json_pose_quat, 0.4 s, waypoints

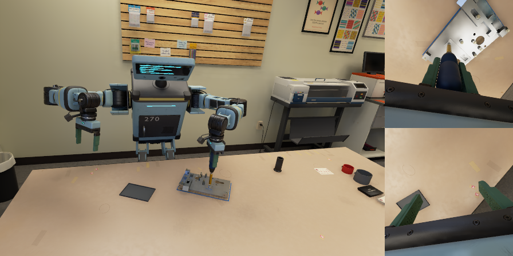R 454 -382 231, 12 -12 -98, -71 -70 0, 110. L 593 197 170, 1 -1 -100, -100 -1 -1, 34. Base. Camera 1467 -184 731, -89 27 -38, 26 96 7
{"right": {"position": [0.454, -0.382, 0.231], "rotation": [0.033, 0.919, -0.383, 0.082], "gripper": 0.110}, "left": {"position": [0.593, 0.197, 0.170], "rotation": [0.001, -0.709, 0.705, -0.005], "gripper": 0.034}, "base": [0.000, 0.000, 0.000]}

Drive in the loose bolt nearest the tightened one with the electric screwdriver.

{"right": {"position": [0.453, -0.382, 0.232]}, "left": {"position": [0.592, 0.197, 0.163], "rotation": [0.005, -0.709, 0.705, 0.001], "gripper": 0.000}}
